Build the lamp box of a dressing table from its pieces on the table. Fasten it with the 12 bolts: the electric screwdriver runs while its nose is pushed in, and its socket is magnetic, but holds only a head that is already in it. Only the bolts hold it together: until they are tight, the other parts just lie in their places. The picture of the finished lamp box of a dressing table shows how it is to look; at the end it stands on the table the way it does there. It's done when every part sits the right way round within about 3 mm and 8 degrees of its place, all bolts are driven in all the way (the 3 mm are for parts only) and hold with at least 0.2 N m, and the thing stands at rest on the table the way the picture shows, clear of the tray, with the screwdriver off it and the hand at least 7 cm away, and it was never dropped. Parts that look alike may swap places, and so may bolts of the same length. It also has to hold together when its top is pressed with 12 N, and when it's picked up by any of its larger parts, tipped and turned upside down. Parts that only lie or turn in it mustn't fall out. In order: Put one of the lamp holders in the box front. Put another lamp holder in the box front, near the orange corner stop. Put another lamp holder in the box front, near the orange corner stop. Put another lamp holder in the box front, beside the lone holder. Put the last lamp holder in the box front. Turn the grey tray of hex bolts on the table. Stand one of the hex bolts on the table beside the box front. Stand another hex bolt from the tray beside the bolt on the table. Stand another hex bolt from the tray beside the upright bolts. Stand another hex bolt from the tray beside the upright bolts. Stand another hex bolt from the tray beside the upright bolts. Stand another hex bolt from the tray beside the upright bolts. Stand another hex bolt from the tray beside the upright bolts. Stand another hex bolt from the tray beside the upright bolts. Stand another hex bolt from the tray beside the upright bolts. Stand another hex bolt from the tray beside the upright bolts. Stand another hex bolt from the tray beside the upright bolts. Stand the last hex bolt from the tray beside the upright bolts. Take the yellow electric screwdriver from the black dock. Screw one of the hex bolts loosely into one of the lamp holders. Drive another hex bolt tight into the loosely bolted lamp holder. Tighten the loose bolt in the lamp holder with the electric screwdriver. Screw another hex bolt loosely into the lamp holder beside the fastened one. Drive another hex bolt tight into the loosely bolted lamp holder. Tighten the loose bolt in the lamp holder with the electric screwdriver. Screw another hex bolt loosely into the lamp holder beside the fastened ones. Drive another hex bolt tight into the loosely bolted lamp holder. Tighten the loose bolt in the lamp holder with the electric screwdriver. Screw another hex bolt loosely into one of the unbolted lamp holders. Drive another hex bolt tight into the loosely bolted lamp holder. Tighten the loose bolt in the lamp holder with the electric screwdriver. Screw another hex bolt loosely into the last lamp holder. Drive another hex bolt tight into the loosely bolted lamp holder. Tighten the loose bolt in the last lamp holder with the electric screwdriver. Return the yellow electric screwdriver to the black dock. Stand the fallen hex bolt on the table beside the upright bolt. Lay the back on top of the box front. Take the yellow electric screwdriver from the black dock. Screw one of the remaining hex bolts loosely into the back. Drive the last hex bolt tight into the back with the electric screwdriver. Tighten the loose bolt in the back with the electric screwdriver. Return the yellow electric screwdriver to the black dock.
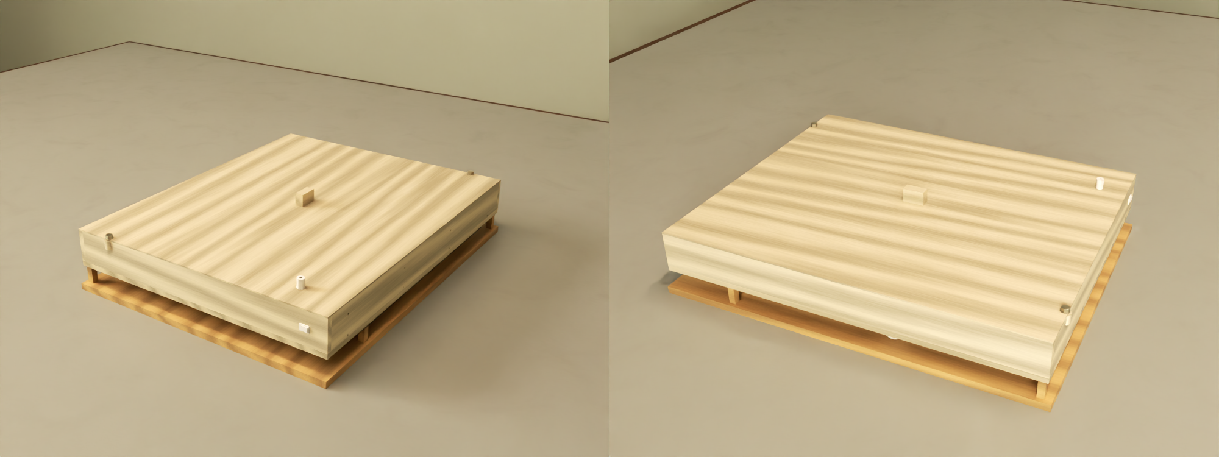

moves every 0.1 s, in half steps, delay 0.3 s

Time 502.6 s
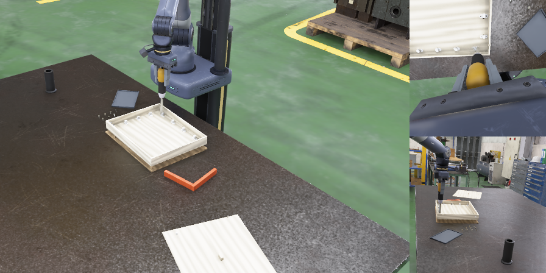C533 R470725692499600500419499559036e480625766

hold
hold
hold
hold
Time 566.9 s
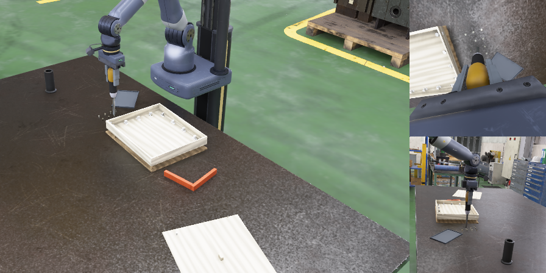C533 R421729696499600500429500570036e461630760

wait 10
R501502502500494500500
R501502502500480500500
R501500502500460500500
R500500500500440500500
R500502500500426500500
R500502502500420500500
R501502502500416500500
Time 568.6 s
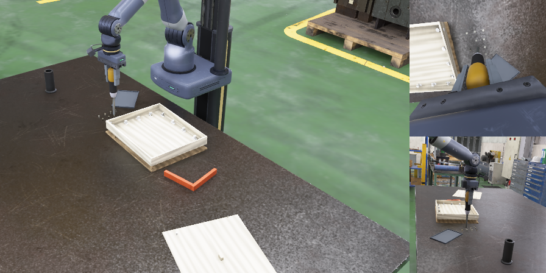C533 R422729696499600500419499559036e461630760

R501498502500416500500
R502498500500412500500
R501498502500412500500
R500498502500414500500
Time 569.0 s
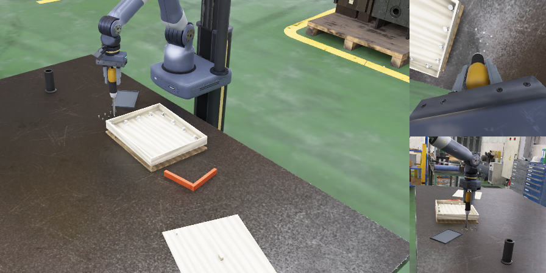C533 R422729696500600500400500506036e461630760

R500498502500412500500
R500498502500414500500
R501498502500416500500
R501498502500418500500
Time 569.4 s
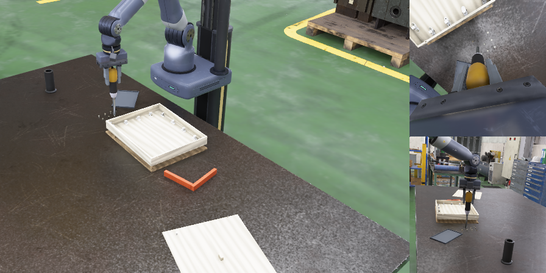C533 R422729696500600500418500443036e461630760

R501498502500416500500
R499498504498420500500
R499498504498424500500
R500500502500438500500
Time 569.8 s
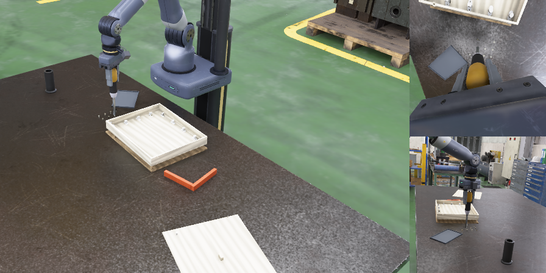C533 R422729696500600500468500405036e461630760

R500500502500466500500
R500502502
hold
hold
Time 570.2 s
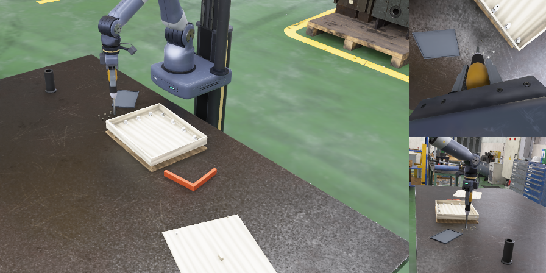C533 R422729697501600500523500403036e461630760

hold
hold
hold
hold
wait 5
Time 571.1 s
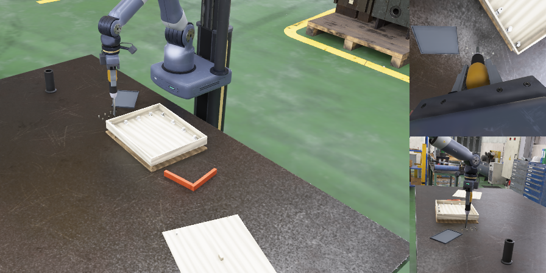C533 R422729697501600500527500404036e461630760

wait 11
R501498502
R501496502
R500486502
R501474502500500500500
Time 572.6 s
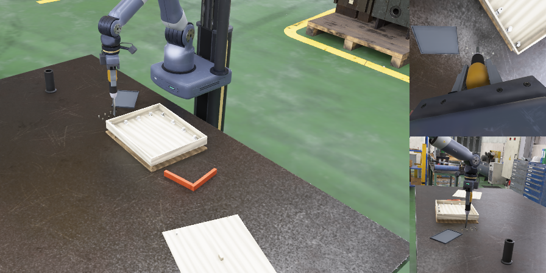C533 R422729697501600500527500404036e461630760

R510462500500496502500
R527454498500490500500
R553450494500478500500
R576454492500468500500
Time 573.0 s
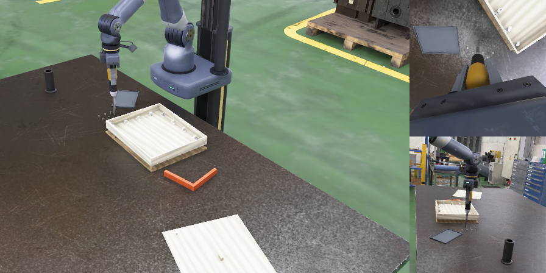C533 R422727697501600500527500404036e461629761

R591460489500464500500
R597466489498462500500
R597472490498460500500
R588480492500464498500
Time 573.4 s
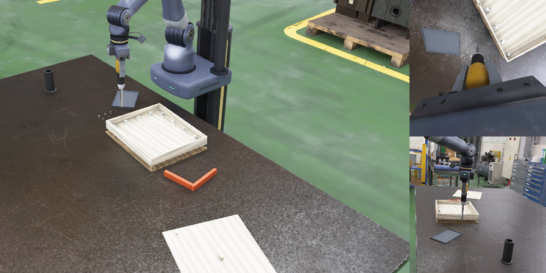C533 R433717695500600500542500409036e468626765

R565500493500472498500
R543520494500482500500
R521526499500492500500
R506522501
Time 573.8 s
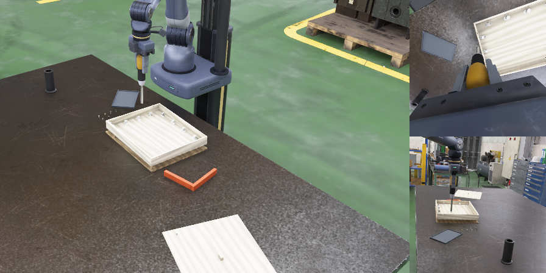C533 R453712692500600500566500425036e475624769

R500514502
R498508501
hold
R500500502
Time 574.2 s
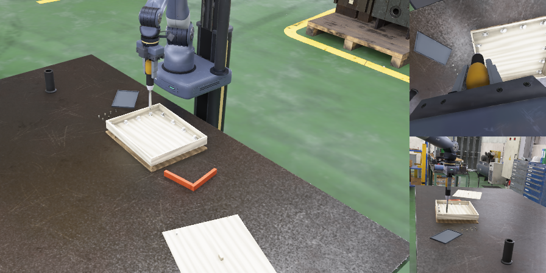C533 R459717691500600500572500431036e477624767

hold
hold
hold
hold
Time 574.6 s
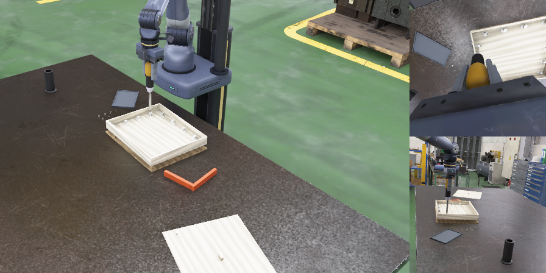C533 R459718691500600500572500431036e476625766

hold
hold
hold
hold
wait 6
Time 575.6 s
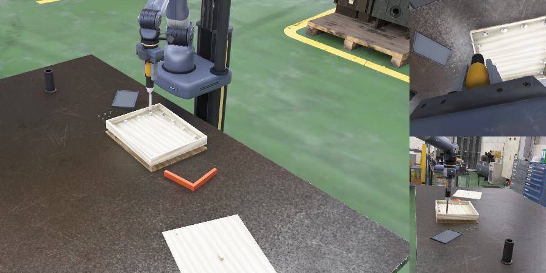C533 R459718691500600500572500430036e476625766

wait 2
R499498504
R496502507
R495506511
R498506510
R499504506
R500504502
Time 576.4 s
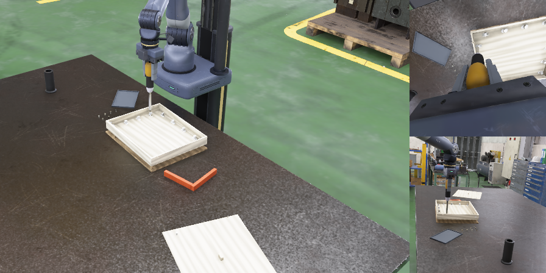C533 R459719692500600500572500431036e476625767

R500504502
hold
hold
hold
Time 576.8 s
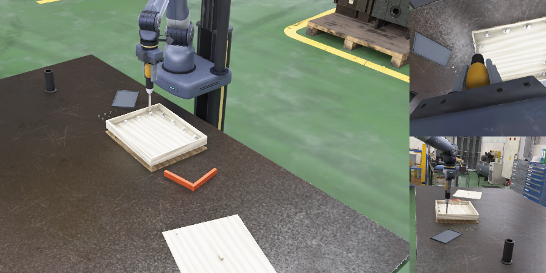C533 R459721693500600500572500431036e476625767

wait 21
R500500502
R500506502
R500510502
hold
hold
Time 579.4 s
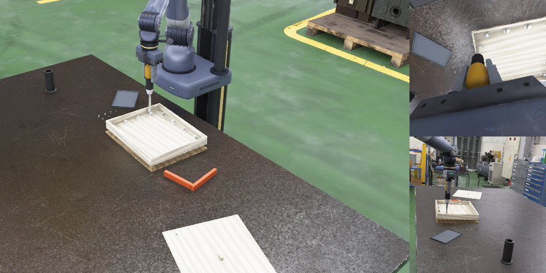C533 R459722693500600500572500431036e476625766

hold
hold
hold
hold
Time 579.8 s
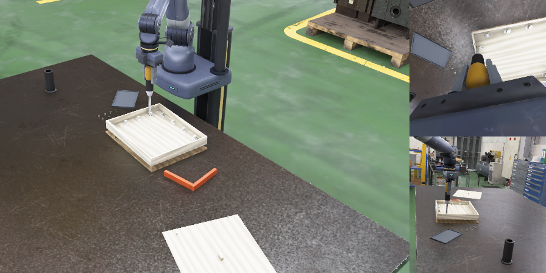C533 R459723693500600500572500431036e476625766

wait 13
R498496501
hold
R498496501
hold
hold
